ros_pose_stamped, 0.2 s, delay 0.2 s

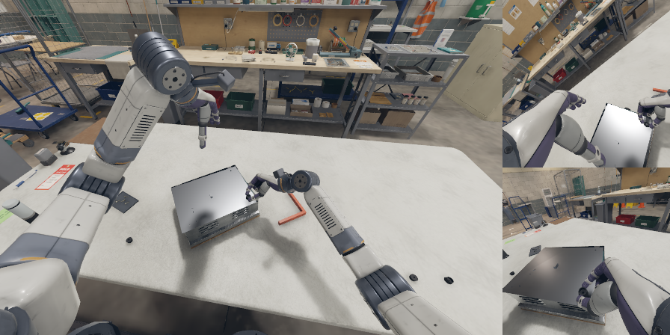R 552 82 905, -36 61 -71, 87 50 0, 7, tips 16 30 125, 16 60 125, 7 44 66, -10 41 59, -21 41 54. L 549 194 1180, 0 0 -100, -100 0 0, 96, tips 15 12 123, 21 -106 124, 4 -106 125, -13 -107 122, -28 -104 102. Base. Camera 131 12 1465, 71 11 -70, 15 -99 0
right_pose: {position: {x: 0.5525, y: 0.0822, z: 0.9053}, orientation: {x: -0.462, y: -0.800, z: -0.191, w: 0.332}}
right_gripper: {position: 0.0071}
right_thumb: {thumb_x: 0.0158, thumb_y: 0.0303, thumb_z: 0.1245}
right_index: {index_x: 0.0159, index_y: 0.0604, index_z: 0.1254}
right_middle: {middle_x: 0.0068, middle_y: 0.0443, middle_z: 0.0663}
right_ring: {ring_x: -0.0096, ring_y: 0.0413, ring_z: 0.0594}
right_little: {little_x: -0.0215, little_y: 0.0408, little_z: 0.0535}
left_pose: {position: {x: 0.5486, y: 0.1935, z: 1.1803}, orientation: {x: -0.708, y: 0.707, z: 0.000, w: 0.001}}
left_gripper: {position: 0.0960}
left_thumb: {thumb_x: 0.0150, thumb_y: 0.0120, thumb_z: 0.1231}
left_index: {index_x: 0.0211, index_y: -0.1057, index_z: 0.1242}
left_middle: {middle_x: 0.0040, middle_y: -0.1062, middle_z: 0.1253}
left_ring: {ring_x: -0.0126, ring_y: -0.1069, ring_z: 0.1215}
left_little: {little_x: -0.0282, little_y: -0.1044, little_z: 0.1022}
base: {forward: 0.0000, left: 0.0000, turn_left: 0.000}

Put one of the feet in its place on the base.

right_pose: {position: {x: 0.5535, y: 0.0823, z: 0.9003}, orientation: {x: -0.462, y: -0.800, z: -0.191, w: 0.332}}
right_gripper: {position: 0.0000}
right_thumb: {thumb_x: 0.0161, thumb_y: 0.0360, thumb_z: 0.1230}
right_index: {index_x: 0.0166, index_y: 0.0548, index_z: 0.1239}
right_middle: {middle_x: 0.0067, middle_y: 0.0442, middle_z: 0.0667}
right_ring: {ring_x: -0.0096, ring_y: 0.0409, ring_z: 0.0597}
right_little: {little_x: -0.0212, little_y: 0.0400, little_z: 0.0541}
left_pose: {position: {x: 0.5486, y: 0.1936, z: 1.1803}, orientation: {x: -0.708, y: 0.707, z: 0.000, w: 0.001}}
